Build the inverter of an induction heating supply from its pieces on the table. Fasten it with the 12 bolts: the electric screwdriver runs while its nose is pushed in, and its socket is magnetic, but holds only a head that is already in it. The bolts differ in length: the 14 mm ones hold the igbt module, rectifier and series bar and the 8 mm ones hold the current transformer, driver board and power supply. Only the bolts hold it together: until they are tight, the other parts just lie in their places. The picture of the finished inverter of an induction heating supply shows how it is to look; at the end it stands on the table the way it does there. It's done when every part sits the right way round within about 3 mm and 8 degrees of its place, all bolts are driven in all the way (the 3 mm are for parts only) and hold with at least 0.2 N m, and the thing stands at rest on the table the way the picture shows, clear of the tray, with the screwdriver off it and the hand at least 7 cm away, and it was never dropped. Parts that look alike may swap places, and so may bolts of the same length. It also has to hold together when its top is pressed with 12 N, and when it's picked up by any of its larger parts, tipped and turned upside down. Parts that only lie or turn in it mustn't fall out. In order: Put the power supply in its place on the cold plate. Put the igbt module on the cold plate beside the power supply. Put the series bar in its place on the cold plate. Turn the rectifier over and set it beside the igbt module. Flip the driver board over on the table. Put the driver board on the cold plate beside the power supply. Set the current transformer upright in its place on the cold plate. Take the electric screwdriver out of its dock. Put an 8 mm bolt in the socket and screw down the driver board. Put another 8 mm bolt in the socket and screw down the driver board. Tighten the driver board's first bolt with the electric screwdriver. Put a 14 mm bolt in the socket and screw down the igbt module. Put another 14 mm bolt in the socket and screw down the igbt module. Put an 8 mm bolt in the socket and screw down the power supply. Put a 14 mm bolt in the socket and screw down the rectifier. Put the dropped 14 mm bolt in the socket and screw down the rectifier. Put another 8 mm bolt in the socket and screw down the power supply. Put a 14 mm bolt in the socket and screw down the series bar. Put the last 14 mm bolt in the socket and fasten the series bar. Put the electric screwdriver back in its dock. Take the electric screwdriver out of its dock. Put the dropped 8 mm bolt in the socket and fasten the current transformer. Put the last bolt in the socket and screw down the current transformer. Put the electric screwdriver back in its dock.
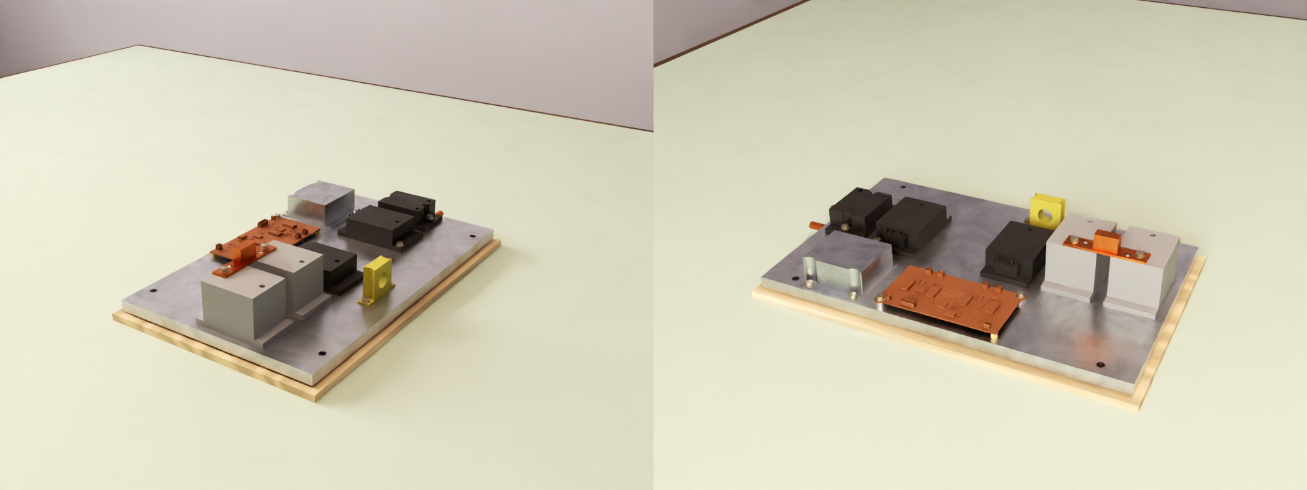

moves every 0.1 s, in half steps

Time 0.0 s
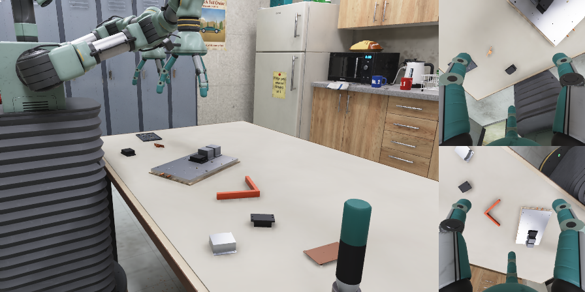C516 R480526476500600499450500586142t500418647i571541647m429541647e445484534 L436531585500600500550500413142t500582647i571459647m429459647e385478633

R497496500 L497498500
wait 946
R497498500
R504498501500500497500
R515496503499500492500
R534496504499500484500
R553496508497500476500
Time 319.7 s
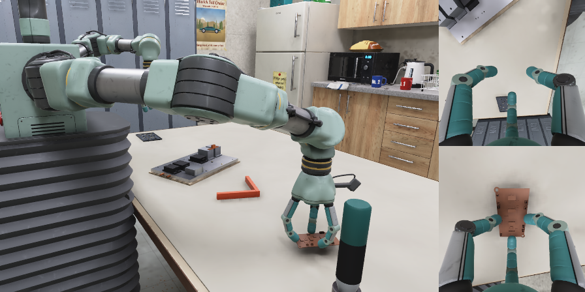C516 R550597410500600501460500408046t500471647i527516647m473516647e495515373 L434555578500600500440500420058t500537646i532481647m468482647e367495602

R472454561500530500500
R464464582500542500500
R456474601500552500500
R450480614500558500500
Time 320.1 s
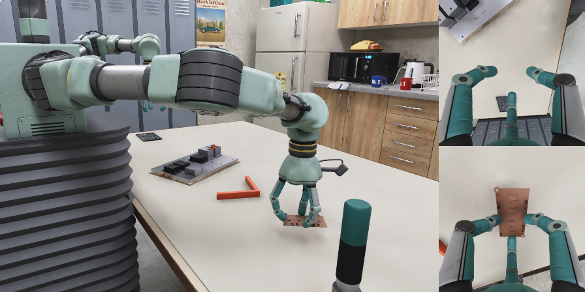C516 R545592423500600501440501420046t500471647i527516647m473516647e496513375 L434555578500600500440500420058t500537646i532481647m468482647e368495602

R445484620500562500500
R444486625500564500500
R444488625502564501500
R443488623502564501500e531496578
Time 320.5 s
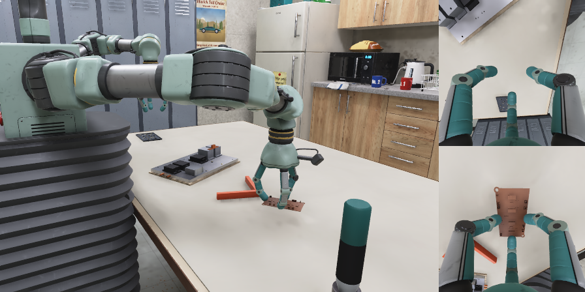C516 R537590443500600501417501445046t500471647i527516647m473516647e500512383 L434555578500600500440500420058t500537646i532481647m468482647e368495602

R443488623500566503500
R443486623499566502500
R443486623500566500500
R443486623500564500500
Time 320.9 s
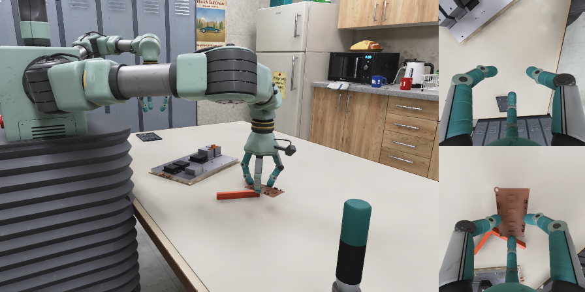C516 R529589460500600501404500473046t500471647i527516647m473516647e504512396 L434555578500600500440500420058t500537646i532481647m468482647e367496602

R441490622502564501500
R443488623502564501500
R443488623502566501500
R444488625500566500500
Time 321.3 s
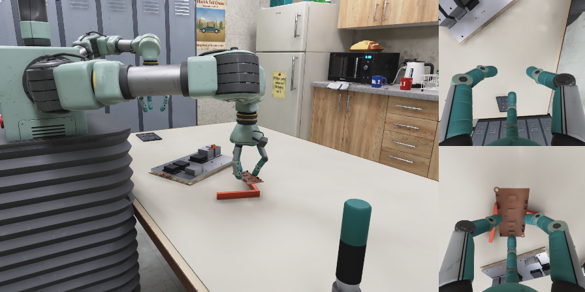C516 R519587483500600501401500513046t500471647i527516647m473516647e507513412 L434555578500600500440500420058t500537646i532481647m468482647e367496602

R444488625500566500500
R444488625500564500500
R444488622502564501500
R444488622502564501500
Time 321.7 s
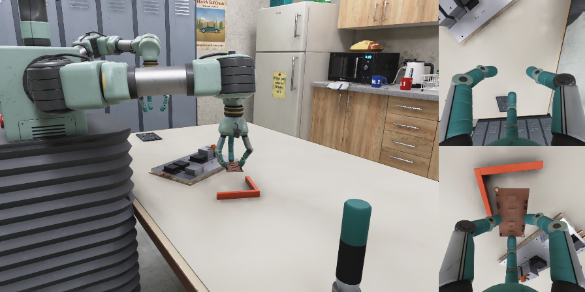C516 R510586503500600501411499546046t500471647i527516647m473516647e507514430 L434556578500600500440500420058t500537646i532481647m468482647e367496602

R442488621502564501500
R441490622500564500500
R444490622500564500500i494496498
R446494616500562500500
